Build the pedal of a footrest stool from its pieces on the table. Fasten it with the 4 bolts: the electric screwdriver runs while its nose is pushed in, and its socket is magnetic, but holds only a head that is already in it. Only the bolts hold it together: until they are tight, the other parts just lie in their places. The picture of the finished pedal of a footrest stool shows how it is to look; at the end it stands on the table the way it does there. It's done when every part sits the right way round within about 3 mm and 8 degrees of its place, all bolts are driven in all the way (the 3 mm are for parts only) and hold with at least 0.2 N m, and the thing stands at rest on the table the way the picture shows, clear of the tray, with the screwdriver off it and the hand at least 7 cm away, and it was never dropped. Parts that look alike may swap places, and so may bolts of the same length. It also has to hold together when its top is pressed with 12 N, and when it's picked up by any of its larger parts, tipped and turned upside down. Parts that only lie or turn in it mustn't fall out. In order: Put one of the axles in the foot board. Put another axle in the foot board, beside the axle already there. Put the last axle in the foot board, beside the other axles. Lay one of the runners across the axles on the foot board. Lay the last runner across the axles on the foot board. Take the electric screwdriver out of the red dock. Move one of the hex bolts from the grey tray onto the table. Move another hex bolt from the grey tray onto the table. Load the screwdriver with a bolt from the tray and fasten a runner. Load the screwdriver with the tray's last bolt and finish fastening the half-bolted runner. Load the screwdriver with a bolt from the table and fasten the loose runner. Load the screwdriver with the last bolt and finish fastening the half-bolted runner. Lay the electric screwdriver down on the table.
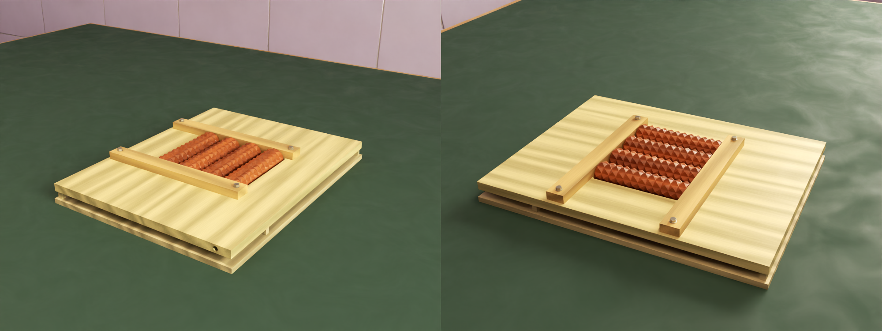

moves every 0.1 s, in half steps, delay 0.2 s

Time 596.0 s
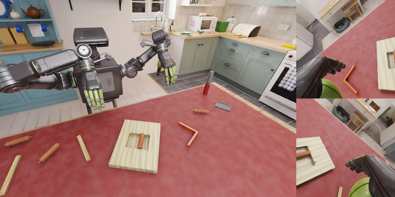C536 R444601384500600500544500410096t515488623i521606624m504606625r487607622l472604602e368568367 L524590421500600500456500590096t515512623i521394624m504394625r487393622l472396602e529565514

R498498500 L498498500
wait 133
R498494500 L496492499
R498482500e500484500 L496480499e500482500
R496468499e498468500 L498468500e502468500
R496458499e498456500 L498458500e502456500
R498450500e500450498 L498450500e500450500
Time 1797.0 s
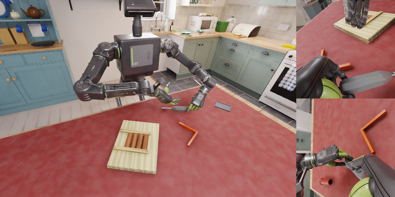C536 R543616427560511579552571451096t516488623i521602625m504606626r487607621l472604602e425595394 L574653430470594514544500590015t515474624i515432625m507455563r490457556l478458551e600615519

L504522499501500504500
L504520499502498502500
L502518498501498504500
L502514498501500504500
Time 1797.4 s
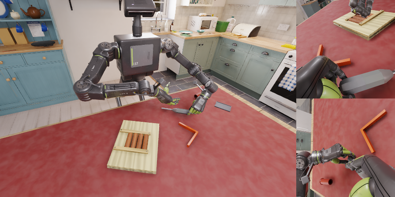C536 R543616427560511579552571451096t516488623i521602625m504606626r487607621l472604602e425595394 L576659430466592516544501590015t515474624i515432625m507455563r490457556l478458551e598618517

L500508500
L498502500
hold
hold
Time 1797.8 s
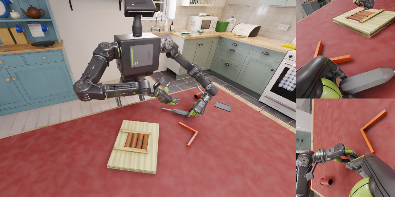C536 R543616427560511579552571451096t516488623i521602625m504606626r487607621l472604602e425595394 L576663429463591517544501590015t515473624i515432625m507455563r490457556l478458551e597619516

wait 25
Lt502480494
hold
hold
hold
hold
hold
hold
hold
hold
hold
hold
L498498502
L498500502
L498504502
L498504500
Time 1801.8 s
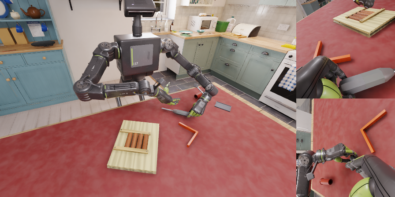C536 R543616427560511579552571451096t516488623i521603625m504606626r487607621l472604602e425595394 L576664429463591517544501590015t515473624i515432625m507455563r490457556l478458551e597620516

L498504500
L498504502
L498504502
L498502502
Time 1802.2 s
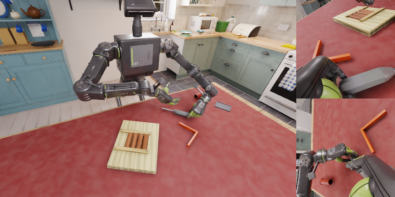C536 R543616427560511579552571451096t516488623i521603625m504606626r487607621l472604602e425595394 L577665429463591517544501590014t515473624i515432625m507455563r490457556l478458551e597620516

L498502502
L498502502i504520493
hold
L497500504
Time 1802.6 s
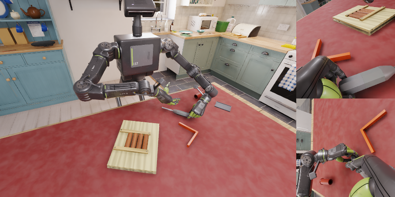C536 R543616427560511579552571451096t516488623i521603625m504606626r487607621l472604602e425595394 L577666429463591517544501590014t515473624i515432625m507455563r490457556l478458551e596620516

L498496502
Li502520494
hold
L498498502
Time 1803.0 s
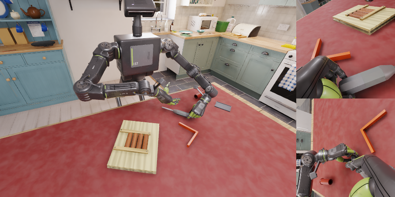C536 R543616427560511579552571451096t516488623i521603625m504606626r487607621l472604602e425595394 L577666429463591517544501590014t515473624i516433625m507455563r490457556l478458551e596620516

hold
Lt503481495
hold
hold
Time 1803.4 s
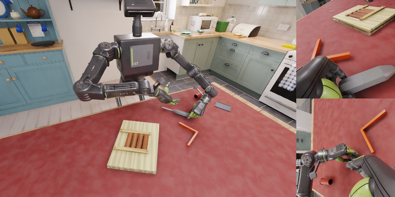C536 R543616427560511579552571451096t516488623i521604625m504606626r487607621l472604602e425595394 L577666429463591517544501590014t515473624i515432625m507455563r490457556l478458551e596620516

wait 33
Lt502481495
hold
hold
Lt502481494
hold
hold
hold
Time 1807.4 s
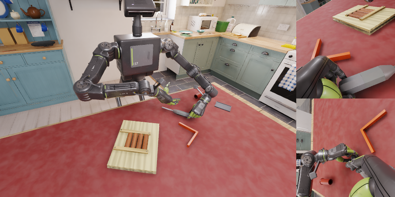C536 R543616427560511579552571451096t516488623i521604625m504606626r487607621l472604602e425595394 L577666429463591517544501590014t515473624i515432625m507455563r490457556l478458551e596620515

Lt502482495i503519494
Lt501491498i502509498
Lt500501500i500499500
Lt500502500i500498500
Lt500503500i500497500
hold
Lt500501500i500499500
Lt500507500i500494500m500501504r500500503l500501503
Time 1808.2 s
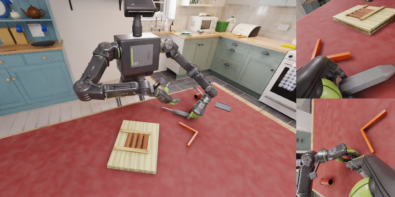C536 R543616427560511579552571451096t516488623i521604625m504606626r487607621l472604602e425595394 L577666429463591517544501590019t515476624i515429625m507455563r490457556l478458551e596620516

Lm500502507r500501504
Li500496500m500502507r500502507l501502506
L498498502t500502500m500500506l500501504
Lt500504500i500497500m499499505r500500503l500500503
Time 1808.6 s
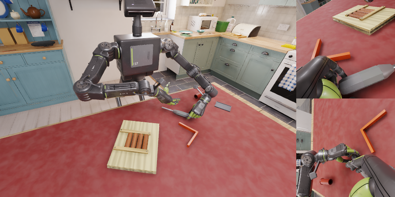C536 R543616427560511579552571451096t516488623i521604625m504606626r487607621l472604602e425595394 L577666429463591517544501590027t515482624i515423625m507457568r490458559l478459554e596620516

Lr500500502l500500502
Lr500500502l501501502
Lm500500501
L500492502r500500502l500500501
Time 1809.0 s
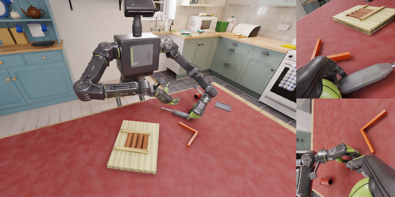C536 R543616427560511579552571451096t516488623i521604625m504606626r487607621l472604602e425595394 L577666429463591517544501590032t515485624i515421625m506457573r490459564l478460558e596620516

L500484500
L502474498
L502468498
L502460500
L504450501
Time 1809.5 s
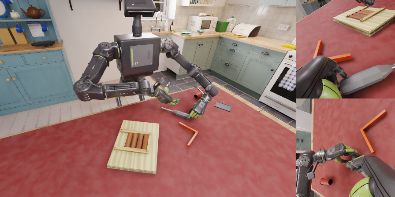C536 R543616427560511579552571451096t516488623i521604625m504606626r487607621l472604602e425595394 L577663429463591517544501590033t514486624i515420625m506457574r490459566l479461559e597619516

L507438504
L509430508
L508422510
L508418510
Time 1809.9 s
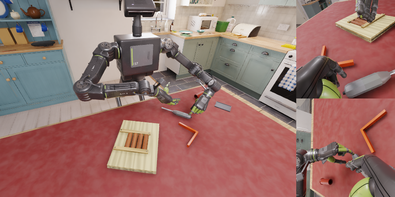C536 R543616427560511579552571451096t516488623i521604625m504606626r487607621l472604602e425595394 L579653429463591517544501590033t515486624i515420625m506457574r490459566l479461559e600616516

L506424509
L507434507
L505452507502500500500
L503466505
